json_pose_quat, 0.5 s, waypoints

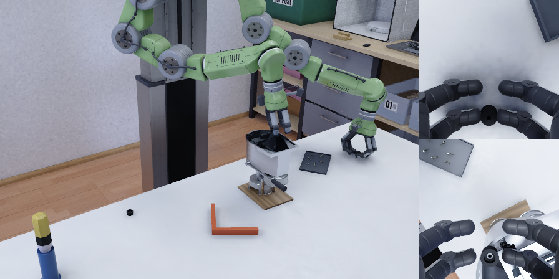R 429 67 954, 10 17 -98, 87 -50 0, 28, tips 18 -22 131, 18 22 131, -18 22 130, -18 -23 131. L 457 448 763, 3 -20 -98, -98 -17 1, 16, tips 18 17 131, 18 -15 130, -18 -16 131, -18 16 131. Base. Camera 1395 -890 1597, -73 52 -45, 57 82 1
{"right": {"position": [0.429, 0.067, 0.954], "rotation": [0.051, -0.862, -0.498, -0.085], "gripper": 0.028, "thumb": [0.018, -0.022, 0.131], "index": [0.018, 0.022, 0.131], "middle": [-0.018, 0.022, 0.130], "ring": [-0.018, -0.023, 0.131]}, "left": {"position": [0.457, 0.448, 0.763], "rotation": [0.069, 0.762, -0.640, 0.077], "gripper": 0.016, "thumb": [0.018, 0.017, 0.131], "index": [0.018, -0.015, 0.130], "middle": [-0.018, -0.016, 0.131], "ring": [-0.018, 0.016, 0.131]}, "base": [0.000, 0.000, 0.000]}

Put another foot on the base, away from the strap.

{"right": {"gripper": 0.027, "thumb": [0.018, -0.022, 0.132], "ring": [-0.018, -0.022, 0.131]}, "left": {"position": [0.457, 0.448, 0.762], "gripper": 0.001, "thumb": [0.018, 0.009, 0.131], "index": [0.018, -0.006, 0.131], "middle": [-0.018, -0.017, 0.131], "ring": [-0.018, 0.017, 0.131]}}
